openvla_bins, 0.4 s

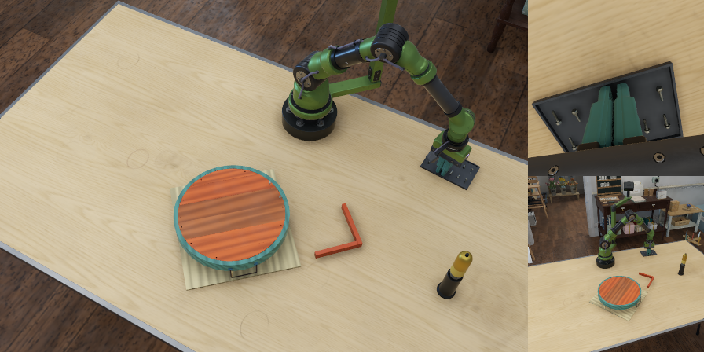R 522 -21 1770, 1 57 82, -75 -54 38, 6. Camera 1468, -1 -56 -83

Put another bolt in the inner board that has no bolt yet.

123 123 117 127 126 132 0
